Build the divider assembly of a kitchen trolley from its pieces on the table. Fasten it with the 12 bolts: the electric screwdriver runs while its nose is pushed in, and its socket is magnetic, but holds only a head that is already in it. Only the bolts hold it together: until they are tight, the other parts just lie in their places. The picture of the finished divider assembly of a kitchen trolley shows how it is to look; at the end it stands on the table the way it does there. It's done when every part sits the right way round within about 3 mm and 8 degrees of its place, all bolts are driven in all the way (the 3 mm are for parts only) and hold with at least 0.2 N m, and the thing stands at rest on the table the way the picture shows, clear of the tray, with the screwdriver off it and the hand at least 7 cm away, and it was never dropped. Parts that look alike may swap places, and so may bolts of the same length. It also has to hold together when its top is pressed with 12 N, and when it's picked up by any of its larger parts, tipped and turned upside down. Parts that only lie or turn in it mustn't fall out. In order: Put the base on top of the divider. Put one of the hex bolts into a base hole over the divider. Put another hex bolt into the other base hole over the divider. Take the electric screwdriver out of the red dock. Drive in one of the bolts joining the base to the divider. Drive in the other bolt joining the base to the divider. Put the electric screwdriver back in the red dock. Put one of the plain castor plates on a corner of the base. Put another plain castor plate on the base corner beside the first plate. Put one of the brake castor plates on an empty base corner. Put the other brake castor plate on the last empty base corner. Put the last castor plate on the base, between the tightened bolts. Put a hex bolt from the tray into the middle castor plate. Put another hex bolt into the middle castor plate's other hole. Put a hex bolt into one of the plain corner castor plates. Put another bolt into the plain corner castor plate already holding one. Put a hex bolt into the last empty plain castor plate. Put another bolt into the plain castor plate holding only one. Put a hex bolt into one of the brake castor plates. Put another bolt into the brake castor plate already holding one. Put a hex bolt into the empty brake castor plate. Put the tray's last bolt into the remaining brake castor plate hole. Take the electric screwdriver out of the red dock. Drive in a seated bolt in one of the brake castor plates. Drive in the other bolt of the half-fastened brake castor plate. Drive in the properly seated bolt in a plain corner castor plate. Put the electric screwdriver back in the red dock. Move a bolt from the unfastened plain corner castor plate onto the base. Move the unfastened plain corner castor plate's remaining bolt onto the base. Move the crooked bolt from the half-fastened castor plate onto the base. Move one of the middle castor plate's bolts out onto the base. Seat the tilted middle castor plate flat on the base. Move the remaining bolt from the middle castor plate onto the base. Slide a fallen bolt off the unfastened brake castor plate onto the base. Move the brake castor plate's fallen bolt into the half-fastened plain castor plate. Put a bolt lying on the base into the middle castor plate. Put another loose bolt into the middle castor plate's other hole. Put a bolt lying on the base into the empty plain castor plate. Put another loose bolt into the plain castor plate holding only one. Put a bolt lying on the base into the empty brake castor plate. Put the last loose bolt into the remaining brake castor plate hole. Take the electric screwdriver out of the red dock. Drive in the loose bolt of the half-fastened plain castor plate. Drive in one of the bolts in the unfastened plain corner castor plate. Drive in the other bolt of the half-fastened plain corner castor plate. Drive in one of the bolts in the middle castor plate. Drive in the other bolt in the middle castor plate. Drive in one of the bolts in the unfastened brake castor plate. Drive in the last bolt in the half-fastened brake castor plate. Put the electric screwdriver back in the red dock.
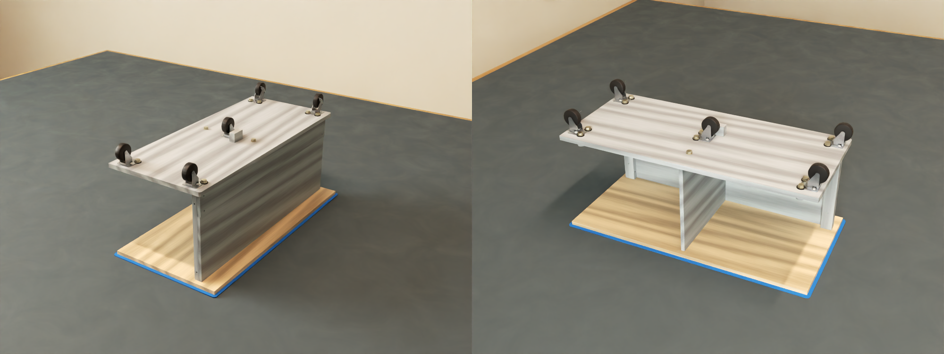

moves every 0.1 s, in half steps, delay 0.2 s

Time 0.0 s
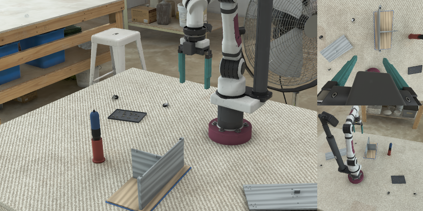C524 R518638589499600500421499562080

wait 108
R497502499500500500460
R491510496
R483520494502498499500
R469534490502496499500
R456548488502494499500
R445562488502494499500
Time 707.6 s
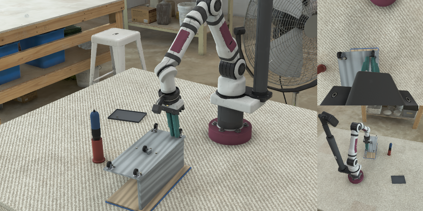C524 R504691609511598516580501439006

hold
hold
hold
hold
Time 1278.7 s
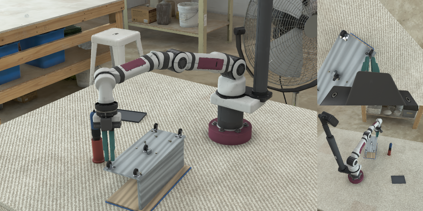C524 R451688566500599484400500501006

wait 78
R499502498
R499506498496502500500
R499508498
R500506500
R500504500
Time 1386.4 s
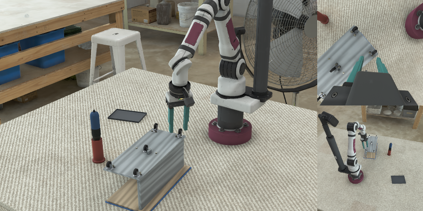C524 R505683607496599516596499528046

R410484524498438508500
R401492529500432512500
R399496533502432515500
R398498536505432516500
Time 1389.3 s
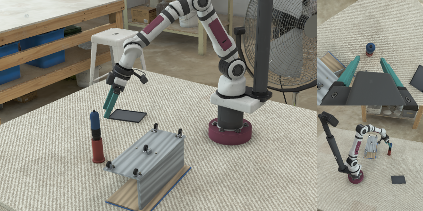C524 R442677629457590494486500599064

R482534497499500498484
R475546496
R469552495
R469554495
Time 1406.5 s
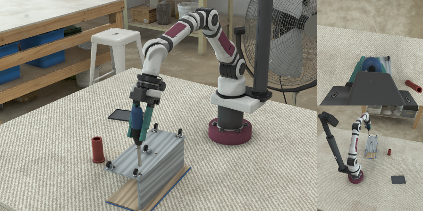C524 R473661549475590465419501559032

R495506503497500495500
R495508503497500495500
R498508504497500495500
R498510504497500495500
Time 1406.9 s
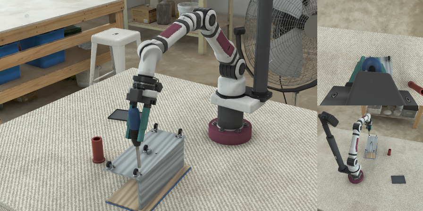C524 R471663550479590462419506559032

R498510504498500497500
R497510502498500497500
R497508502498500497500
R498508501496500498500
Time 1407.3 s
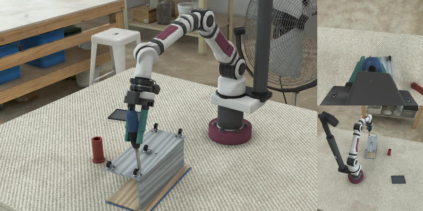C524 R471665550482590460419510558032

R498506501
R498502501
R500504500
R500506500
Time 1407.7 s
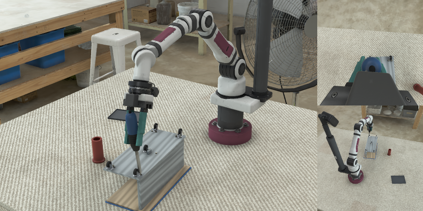C524 R470667550484590459420513558032

R500508500
R500508500
R500508500
R502508499
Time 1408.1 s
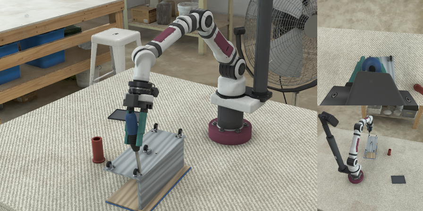C524 R470667550484590458420513558032

R502508499
hold
hold
hold
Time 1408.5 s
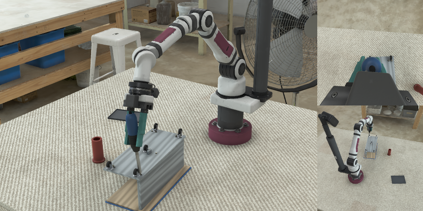C524 R470668550484589458420513558032

R500506500
hold
R503506498504500502500
R504506495505500504500
R507506496505500504500
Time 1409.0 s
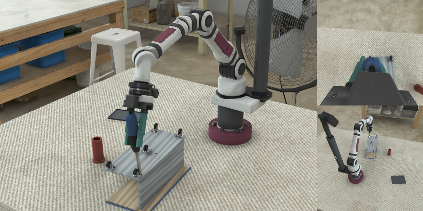C524 R470668550484589458420513558032

R507506496503500505500
R507506496503500505500
R504506495504498502500
R504506495504500502500
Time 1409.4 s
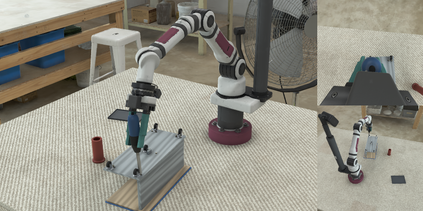C524 R471668550481590461419508559032

R505506497503500505500
R505508497503500505500
hold
R502508496503500501500
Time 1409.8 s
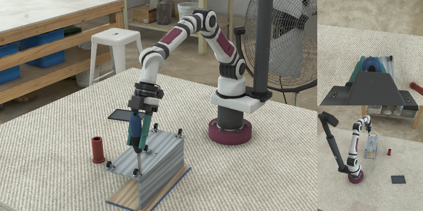C524 R472668549478590463419504558032

hold
R502508499501500502500
hold
hold
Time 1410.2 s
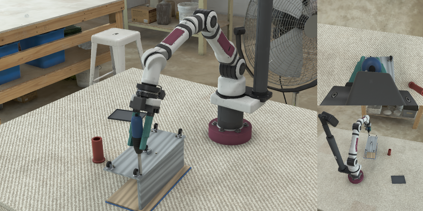C524 R473668549476590465419502558032

hold
hold
hold
hold
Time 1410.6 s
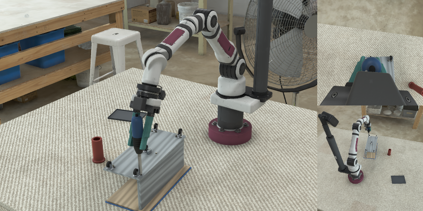C524 R473668549476590464419502558032

R502506499
hold
hold
R502508499
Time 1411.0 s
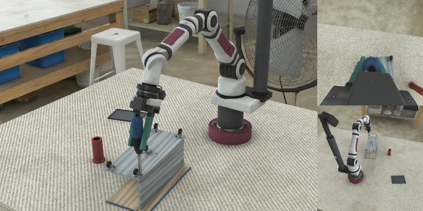C524 R473668549476590464419501558032

hold
hold
R502506499500500500500
hold
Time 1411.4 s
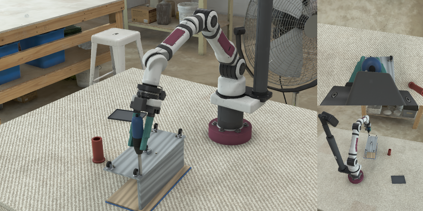C524 R473668549476590464419501558032

hold
R502508499
R502508499500500500500
hold
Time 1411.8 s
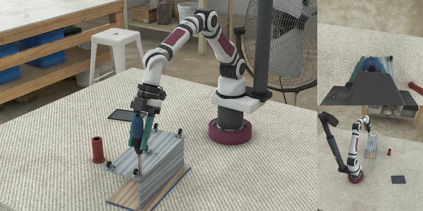C524 R473668549475590465419501558032

hold
hold
hold
hold
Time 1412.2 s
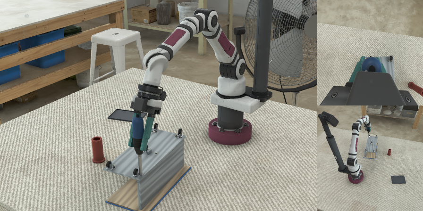C524 R473669548475590465419500558032

hold
hold
hold
R502508499500502500500
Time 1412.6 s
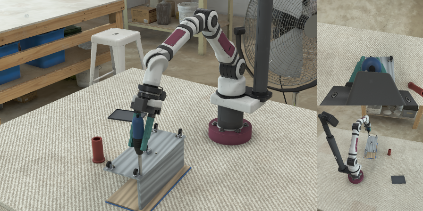C524 R473669548475590465418500557032

hold
hold
hold
hold
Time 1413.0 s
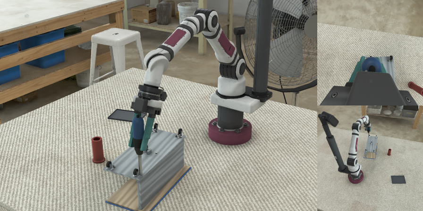C524 R473669548474590465419500559032

R500508500
hold
hold
hold
hold
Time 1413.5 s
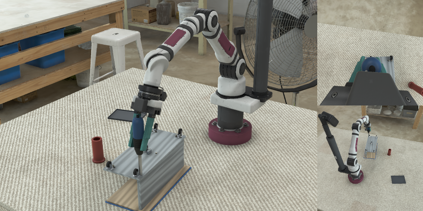C524 R473669548475590465419500559032

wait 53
R502506499
R500504500
R500496500
R500488500502500499500
R495476503
R489462509500502500500
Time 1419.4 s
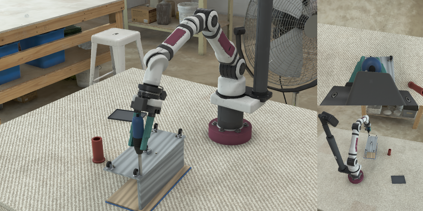C524 R473668548475590465419500559032

R472460516500506500500
R456462523500510500500
R438472536500514500500
R427484542498516501500
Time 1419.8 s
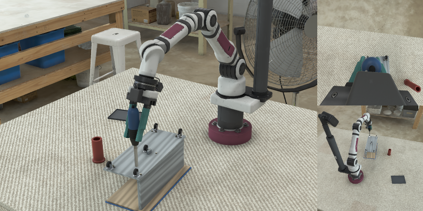C524 R469661551474591466421500561032

R432496539499514503500
R447504533501512502500
R468510521501508502500
R485510511
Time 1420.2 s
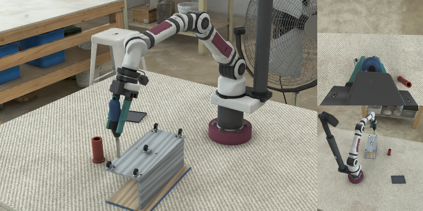C524 R455659559471590469427500569032

R495506503
hold
hold
hold
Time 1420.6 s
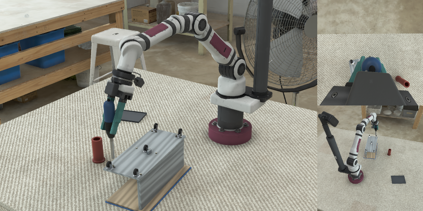C524 R452661561469590470429500570032

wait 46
R498500501
R495502503
R491504505
R491504505503502501500
R491504505
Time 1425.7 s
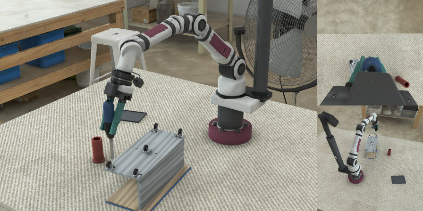C524 R451661561470590470429500570032

R493506504501500502500
R497506502
R500508500501500502500
R500508500
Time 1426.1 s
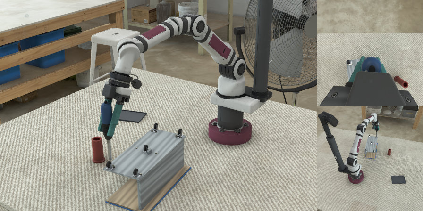C524 R449663562469590471429498571032

R502510499503500501500
R502510499
R502508499501500502500
R500508500
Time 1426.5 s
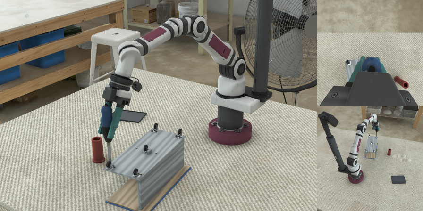C524 R449665562468591472429497571032

R500504500
R500504500
R500504500
R501506502
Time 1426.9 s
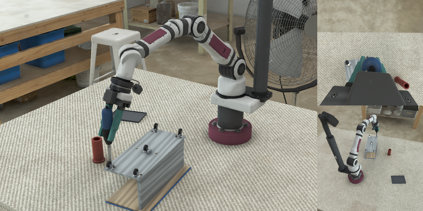C524 R449667562467590472429496571032

R501508502
hold
R500506500
hold
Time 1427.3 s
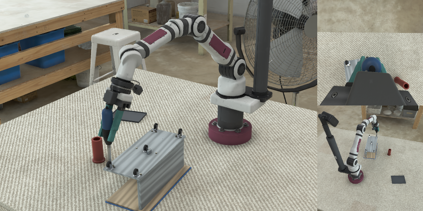C524 R449667562467590472429496571032

hold
R501508502
hold
hold
hold
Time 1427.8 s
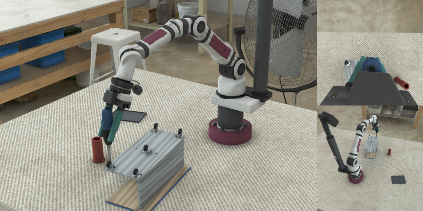C524 R449667562467590472429496571032

R498506501499500498500
hold
R499506503498500497500
R499506503
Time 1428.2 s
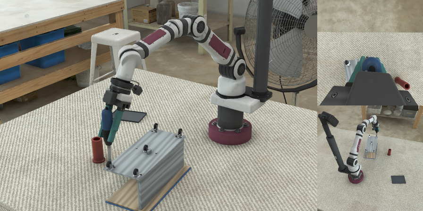C524 R449668562468590471429497571032

hold
R498506501
R498508501499500498500
hold
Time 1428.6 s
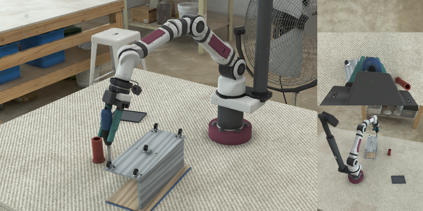C524 R449668562468590471429498571032

hold
hold
hold
hold
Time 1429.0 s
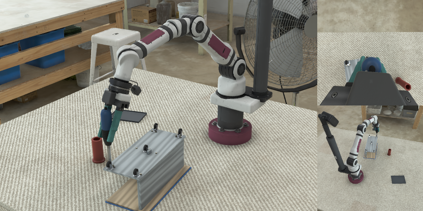C524 R449668562469590470429499571032

hold
hold
R500508500
hold
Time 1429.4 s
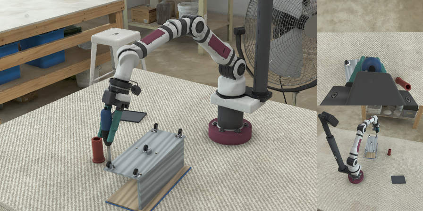C524 R449668562469590470429499571032

hold
R498506501499500498500
hold
R500506500
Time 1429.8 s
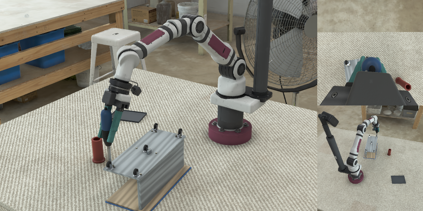C524 R449668562469590470429499571032

hold
hold
R500506500
hold
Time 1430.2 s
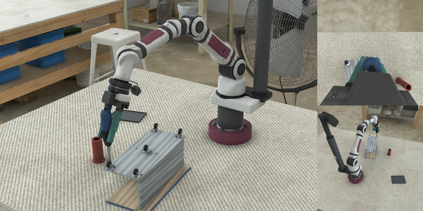C524 R449668562469590470429499570032

R500508500
hold
hold
hold
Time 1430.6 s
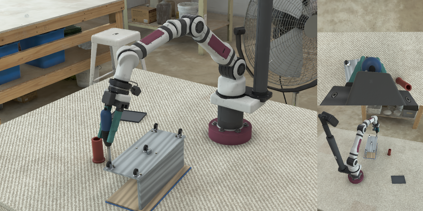C524 R449669562469590470429499570032

hold
hold
hold
hold
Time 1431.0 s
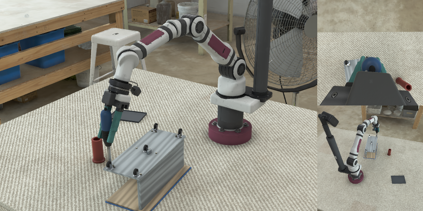C524 R449669562469590470429499570032

R500508500
hold
hold
hold
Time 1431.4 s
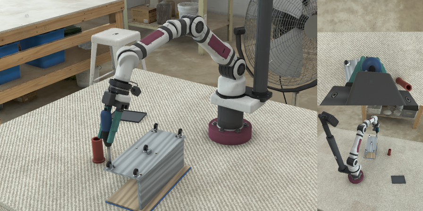C524 R449669562469590470429499570032

hold
hold
hold
hold
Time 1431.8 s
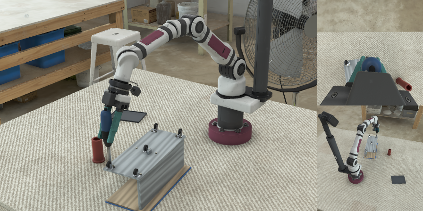C524 R449669562469590470429500570032

R500508500
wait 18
R500506500
R500504500
R500500500
R500494500
R502484499
